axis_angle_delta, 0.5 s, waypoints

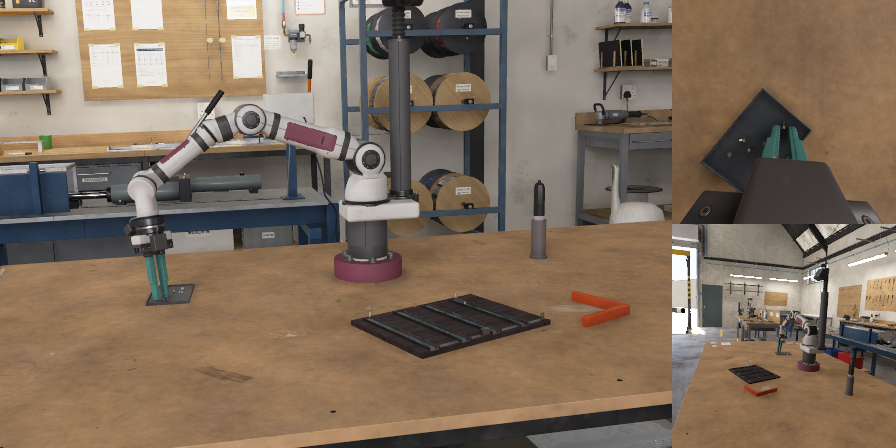R 100 -502 18, 15 9 -99, 53 -85 0, 11. Camera 1698 -378 447, -97 17 -18, 18 98 -3

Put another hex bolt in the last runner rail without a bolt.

position: 0.0 0.0 -0.3; gripper: 0.0
